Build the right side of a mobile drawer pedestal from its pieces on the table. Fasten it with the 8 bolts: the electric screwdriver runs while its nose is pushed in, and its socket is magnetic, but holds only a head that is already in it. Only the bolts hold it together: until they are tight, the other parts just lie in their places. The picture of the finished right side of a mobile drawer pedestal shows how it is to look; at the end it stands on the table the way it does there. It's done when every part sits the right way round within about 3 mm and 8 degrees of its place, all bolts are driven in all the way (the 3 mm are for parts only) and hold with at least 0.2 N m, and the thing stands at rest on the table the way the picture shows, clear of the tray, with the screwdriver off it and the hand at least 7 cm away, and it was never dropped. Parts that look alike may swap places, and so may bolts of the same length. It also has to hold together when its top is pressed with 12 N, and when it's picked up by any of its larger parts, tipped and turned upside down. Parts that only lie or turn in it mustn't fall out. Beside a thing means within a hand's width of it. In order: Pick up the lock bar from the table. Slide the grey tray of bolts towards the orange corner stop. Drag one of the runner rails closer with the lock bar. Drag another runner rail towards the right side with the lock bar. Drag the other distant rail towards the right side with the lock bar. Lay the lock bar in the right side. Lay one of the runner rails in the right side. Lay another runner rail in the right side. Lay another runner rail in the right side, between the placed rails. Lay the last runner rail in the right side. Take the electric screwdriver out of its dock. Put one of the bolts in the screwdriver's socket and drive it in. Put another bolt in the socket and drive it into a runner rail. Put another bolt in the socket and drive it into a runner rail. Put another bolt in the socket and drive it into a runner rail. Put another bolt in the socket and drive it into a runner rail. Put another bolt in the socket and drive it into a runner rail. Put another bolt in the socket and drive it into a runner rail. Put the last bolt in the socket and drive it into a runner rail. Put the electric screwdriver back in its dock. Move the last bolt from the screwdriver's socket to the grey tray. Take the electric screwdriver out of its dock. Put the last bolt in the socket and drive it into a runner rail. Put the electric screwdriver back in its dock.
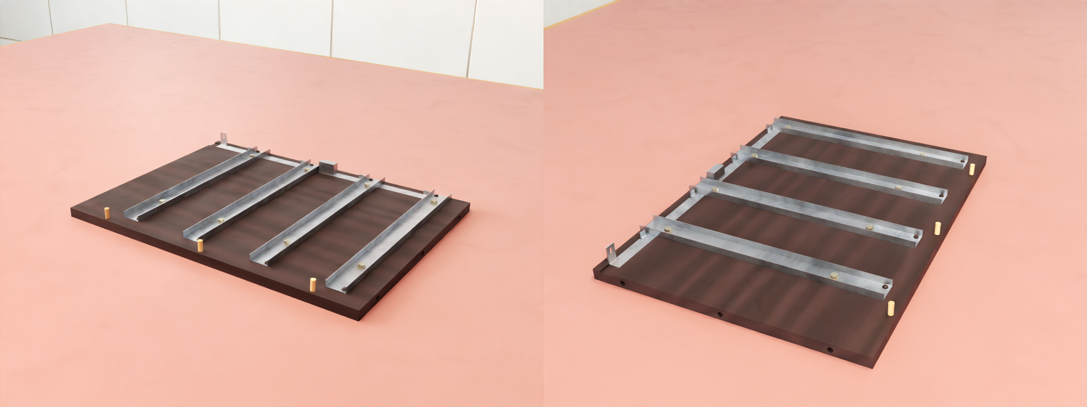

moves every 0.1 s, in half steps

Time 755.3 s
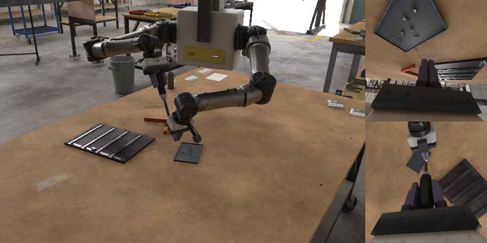C525 R478611574529581449413500451027e399590642 L495654547480591536413500450002e578607564

L491478514
hold
R500498500
hold
hold
L500500500
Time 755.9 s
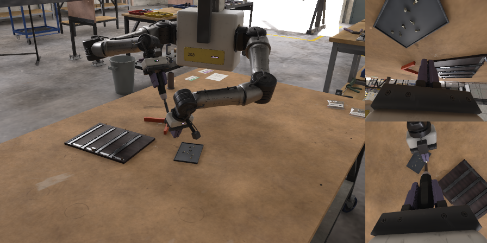C525 R478610574529581449413500451027e398590642 L495652548480591537413501450002e578606563

hold
hold
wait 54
L500498500502500501500
L497496501505500503500
L496494505512500508500
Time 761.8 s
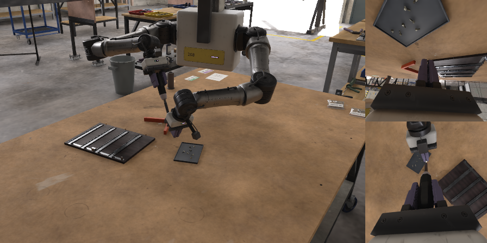C525 R478610574529581449413500451027e398590642 L495652548479590538413501450002e578606563

L493492510521500512500
L495490511528500516500
L494486513530500517500
L494488513528500516500
L494492508521500512500
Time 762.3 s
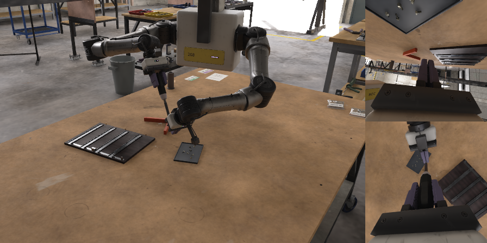C525 R478610574529581449413500451027e398590642 L493649551467574558413501450002e578611565

L497494505514500509500
hold
hold
hold
L498500499
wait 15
L499496502
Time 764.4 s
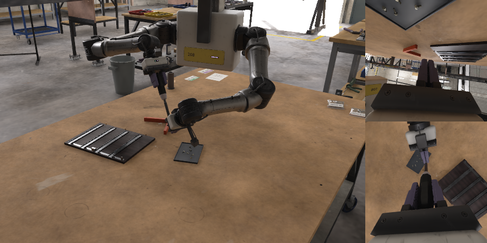C525 R478610574529581449413500451027e398590642 L492649552465571561413500450002e578613565

L497490505
L496488505501500498500
L496488503
L496490503e498490499
L498492504
